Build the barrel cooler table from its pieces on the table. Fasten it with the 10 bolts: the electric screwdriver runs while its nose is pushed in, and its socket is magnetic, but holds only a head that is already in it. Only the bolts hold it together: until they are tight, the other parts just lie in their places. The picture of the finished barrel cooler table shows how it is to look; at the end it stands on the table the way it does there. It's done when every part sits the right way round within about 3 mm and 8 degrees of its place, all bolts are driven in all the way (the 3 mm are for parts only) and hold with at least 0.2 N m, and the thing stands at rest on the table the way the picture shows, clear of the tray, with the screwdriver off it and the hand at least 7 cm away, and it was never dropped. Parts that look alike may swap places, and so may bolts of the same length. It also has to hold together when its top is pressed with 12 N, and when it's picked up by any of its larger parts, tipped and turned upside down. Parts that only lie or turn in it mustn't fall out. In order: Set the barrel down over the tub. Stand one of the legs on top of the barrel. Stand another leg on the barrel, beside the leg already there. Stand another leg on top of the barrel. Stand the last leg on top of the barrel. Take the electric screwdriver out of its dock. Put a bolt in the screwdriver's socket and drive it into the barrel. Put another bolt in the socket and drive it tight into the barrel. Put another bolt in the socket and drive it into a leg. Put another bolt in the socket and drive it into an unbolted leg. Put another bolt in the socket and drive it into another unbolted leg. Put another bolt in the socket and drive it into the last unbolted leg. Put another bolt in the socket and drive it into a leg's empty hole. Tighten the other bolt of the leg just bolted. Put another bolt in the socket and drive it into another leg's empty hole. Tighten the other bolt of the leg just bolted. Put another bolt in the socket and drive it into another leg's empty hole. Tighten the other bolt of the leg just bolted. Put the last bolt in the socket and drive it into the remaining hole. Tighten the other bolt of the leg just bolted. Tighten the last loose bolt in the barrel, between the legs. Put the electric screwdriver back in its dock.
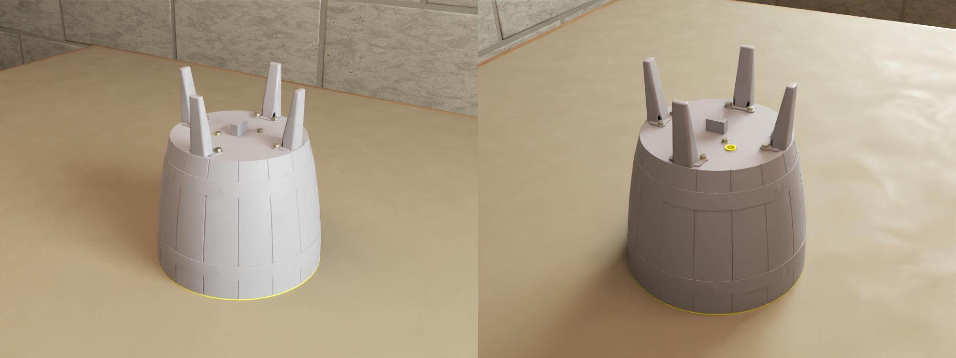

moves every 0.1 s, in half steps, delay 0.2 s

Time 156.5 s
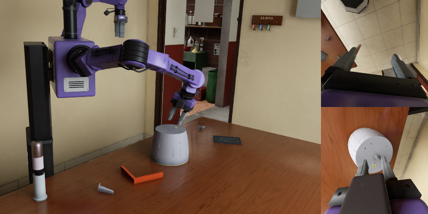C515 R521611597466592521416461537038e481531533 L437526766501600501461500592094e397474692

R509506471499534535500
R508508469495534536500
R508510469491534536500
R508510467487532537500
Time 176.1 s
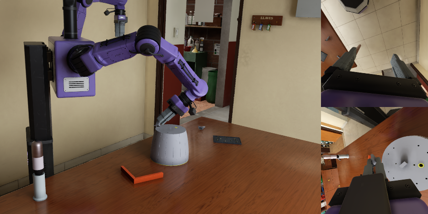C515 R504609594428569493546556569011e490519557 L437526766501600501461500592094e397474692

R534474559535464501500
R535474561535466501500
R535472561535466501500
R534474559535466501500
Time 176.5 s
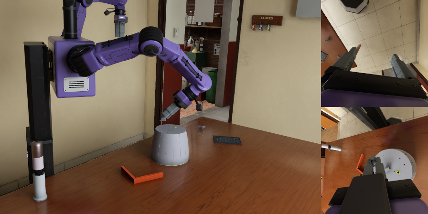C515 R509605603429570492530541586011e493520564 L437526766501600501461500592094e397474692

R534474559535466501500
R531486554533470502500
R527500549530474503500
R519526534521482501500
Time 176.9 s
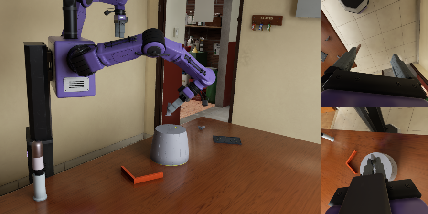C515 R516601614430571492510521597011e495522573 L437526766501600501461500592094e397474692

R512548522513488501500
R504556509
R501554504
R502538499
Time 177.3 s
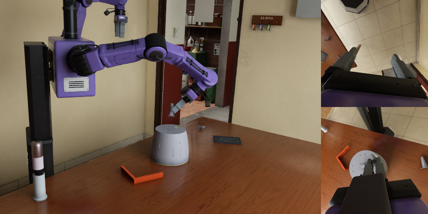C515 R518605619430571493502512599011e496527577 L437526767501600501461500592094e397474692

R500524500
R502512499
R500510500
R500508500
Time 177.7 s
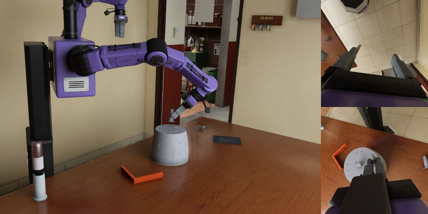C515 R518611619430571493501511599011e497531579 L437526766501600501461500592094e397474692

R500508500
hold
hold
hold
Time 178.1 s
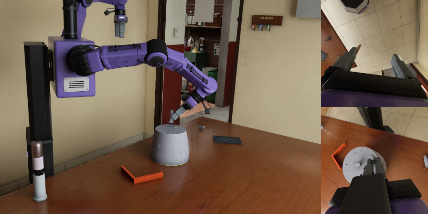C515 R518613619430571493501511599011e497532580 L437526766501600501461500592094e397474692

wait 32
R498502501
R498504499499502498500
R498506499499504498500
R499506498
R501506498499504498500
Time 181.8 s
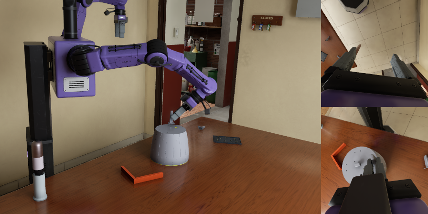C515 R518613619430571493502511599011e497532579 L437526766501600501461500592094e397474692

R499506498
hold
R500504500
R500504500
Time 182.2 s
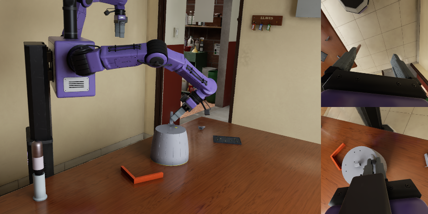C515 R518614618431572494504512599011e497533578 L437526766501600501461500592094e397474692

hold
R500504500
R501504502
R501506502
